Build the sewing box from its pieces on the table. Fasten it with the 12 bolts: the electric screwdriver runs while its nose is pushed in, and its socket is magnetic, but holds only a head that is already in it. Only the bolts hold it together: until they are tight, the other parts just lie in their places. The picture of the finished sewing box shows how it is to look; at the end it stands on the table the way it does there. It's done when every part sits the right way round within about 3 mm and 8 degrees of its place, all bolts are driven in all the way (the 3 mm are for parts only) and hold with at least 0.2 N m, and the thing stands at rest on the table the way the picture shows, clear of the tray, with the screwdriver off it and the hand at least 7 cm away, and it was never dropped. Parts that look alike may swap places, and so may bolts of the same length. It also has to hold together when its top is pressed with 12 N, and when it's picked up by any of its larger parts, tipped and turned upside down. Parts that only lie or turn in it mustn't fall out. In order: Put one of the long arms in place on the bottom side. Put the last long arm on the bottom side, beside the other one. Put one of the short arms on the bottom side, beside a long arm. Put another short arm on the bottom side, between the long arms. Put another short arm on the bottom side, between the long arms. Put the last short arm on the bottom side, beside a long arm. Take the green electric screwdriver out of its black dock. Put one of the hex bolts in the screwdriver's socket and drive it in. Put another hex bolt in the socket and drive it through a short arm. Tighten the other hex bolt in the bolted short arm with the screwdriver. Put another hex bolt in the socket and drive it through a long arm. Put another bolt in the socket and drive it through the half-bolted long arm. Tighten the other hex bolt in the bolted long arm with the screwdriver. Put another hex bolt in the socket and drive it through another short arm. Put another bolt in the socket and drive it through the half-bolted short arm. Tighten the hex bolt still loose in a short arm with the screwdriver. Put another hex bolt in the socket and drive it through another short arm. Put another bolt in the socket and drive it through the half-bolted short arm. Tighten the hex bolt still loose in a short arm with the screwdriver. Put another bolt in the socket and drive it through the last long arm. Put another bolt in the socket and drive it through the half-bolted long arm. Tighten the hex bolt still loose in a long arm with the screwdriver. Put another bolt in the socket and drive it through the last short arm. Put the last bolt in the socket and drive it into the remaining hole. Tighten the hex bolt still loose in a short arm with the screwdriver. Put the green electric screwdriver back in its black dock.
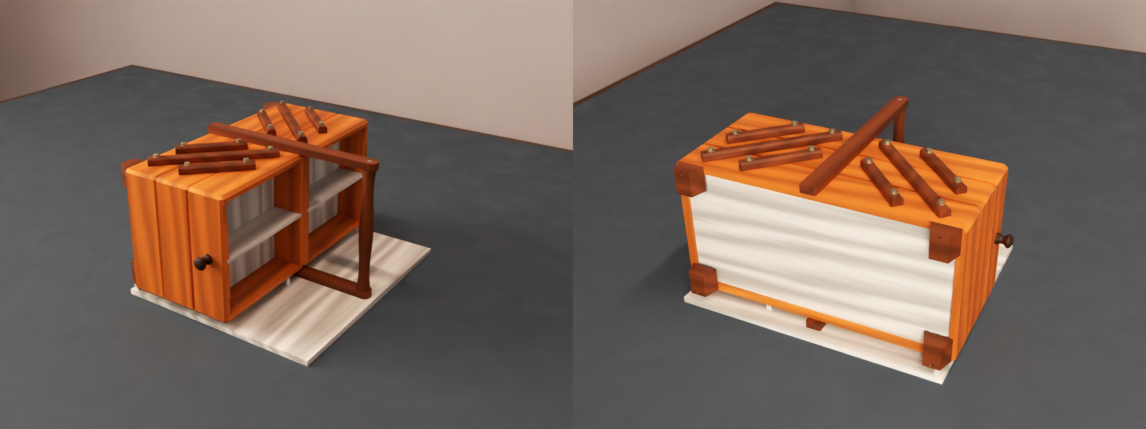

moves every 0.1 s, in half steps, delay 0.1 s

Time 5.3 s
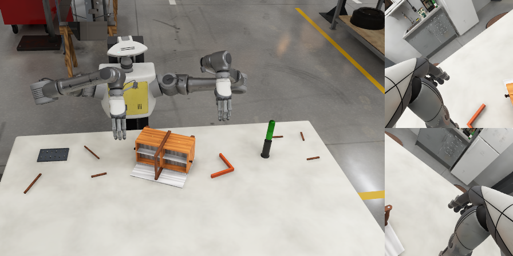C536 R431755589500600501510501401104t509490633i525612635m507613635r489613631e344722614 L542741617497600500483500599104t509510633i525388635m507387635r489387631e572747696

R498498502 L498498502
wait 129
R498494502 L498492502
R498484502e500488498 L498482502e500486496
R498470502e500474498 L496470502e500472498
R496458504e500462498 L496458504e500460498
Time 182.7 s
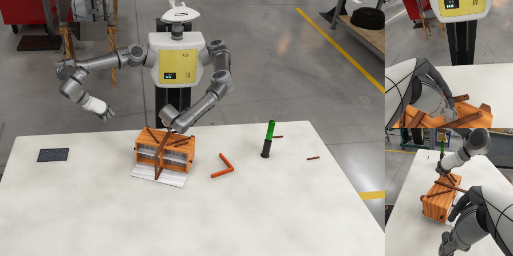C536 R408758616501591542595512472012t516531622i518571624m507547580r489543571e352728677 L494785622542589516553490416000t518458623i519440623m507452568r489453560e542724651

L496510498t500494498
L502502502496500502500t500494498
Lt500494497
Lt500494497
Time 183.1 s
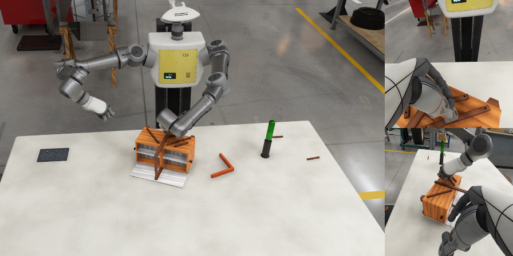C536 R408758616501591542595512472012t516531622i518571624m507547580r489543571e351728678 L494786621541590515554489417000t518458623i519440623m507452568r489453560e542725651

Lt500494497
Lt500494498
Lt500494498
Lt500494498
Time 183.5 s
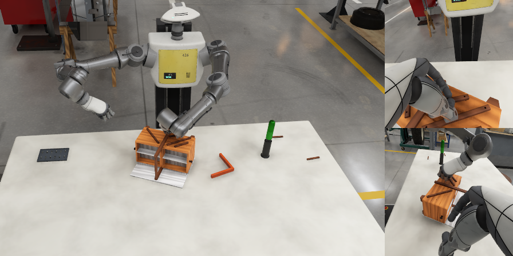C536 R408758616501591542595512472012t516531622i518571624m507547580r489543571e351728678 L494786621541590515554489417000t518458623i519440623m507452568r489453560e542725651

Lt500494498
Lt500494497
Lt500494497
Lt500494497
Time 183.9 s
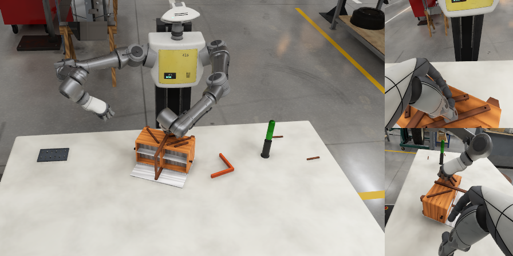C536 R408758616501591542595512472012t516531622i518571624m507547580r489543571e351728678 L494786621541590515554489417000t518458623i519440623m507452568r489453560e542725651

Lt500494498
Lt500494498
Lt500494498
L502502504500498500500t500494498
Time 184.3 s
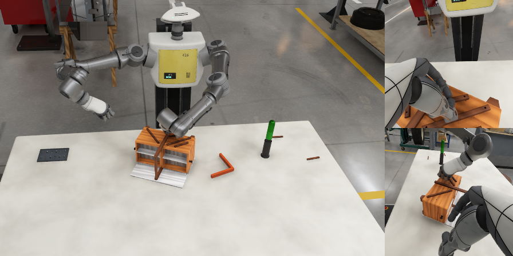C536 R408758616501591542595512472012t516531622i518571624m507547580r489543571e351728678 L494786621541590515554489417000t518458623i519440623m507452568r489453560e542725651

L504506504500494500500t500494497
L506510502500492500500t500494497
L506512502500490500500t500494497
L506514504500492500500t500494498
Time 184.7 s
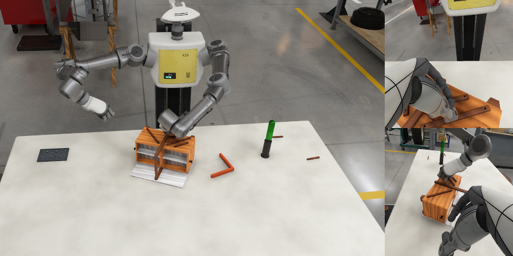C536 R408758616501591542595512472012t516531622i518571624m507547580r489543571e351728678 L494788621541590517558489419000t518458622i519440623m507452568r489453560e543726651

L504512504500496502500t500494498
L502508504t500494498
L502506502t500494498
Lt500497499i501503499r500500501
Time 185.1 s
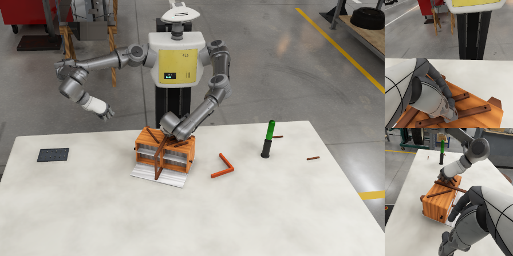C536 R408758616501591542595512472012t516531622i518571624m507547580r489543571e351728678 L494790621540590518560489421000t518458623i519441623m507452568r489453560e544728651

Lt500499500i500500501m500500501
Lt500501500i500499500
hold
Lt500502500i500498500
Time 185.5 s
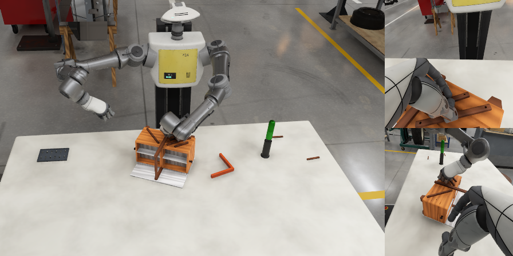C536 R408758616501591542595512472012t516531622i518571624m507547580r489543571e352728677 L494791621540590518560489421000t518459623i520440623m507452569r489453561e544728651

Lt500502500
Lt499503500i499497501
hold
hold
